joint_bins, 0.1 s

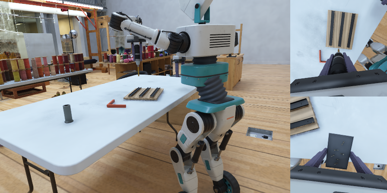R joints 81 39 -80 94 -96 95 31, 493 -194 126, -1 0 -100, 38 -93 0, 96. L joints 128 51 -110 104 -65 95 20, 425 253 297, -1 0 -100, -50 -87 0, 37. Torso joints 336. Base. Camera -810 924 409, 83 -48 -26, -51 -86 -5

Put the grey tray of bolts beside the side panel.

128 123 128 125 128 128 127 160 129 132 128 130 127 130 129 20 128 132 128 124
